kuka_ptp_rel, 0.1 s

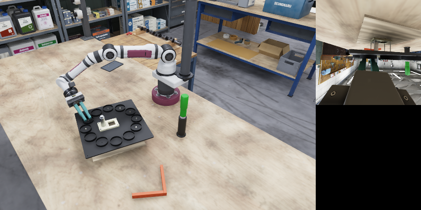R joints 28 77 47 16 118 12, 493 -35 101, 3 92 -40, -100 6 6, 12. Camera 798 796 810, -54 -58 -61, -74 67 1

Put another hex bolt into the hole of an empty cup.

PTP_REL {A1 0.10, A2 -0.60, A3 0.49, A4 -0.17, A5 0.22, A6 -0.07}
